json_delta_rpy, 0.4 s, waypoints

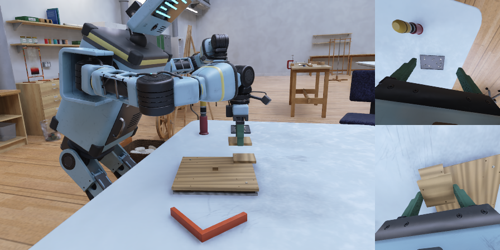R 558 -151 103, 0 0 -100, 19 -98 0, 74. L 399 347 233, 0 0 -100, 1 100 0, 100. Base. Camera 673 -1070 385, -30 92 -24, 95 30 -4

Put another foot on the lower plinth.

{"right": {"position": {"x": -0.1, "y": -0.2, "z": 0.1}, "grip": 0.58}, "left": {"position": {"x": -0.2, "y": -0.1, "z": 0.2}}, "base": {"forward": 9.6, "left": -66.1, "turn_left": 0.0}}
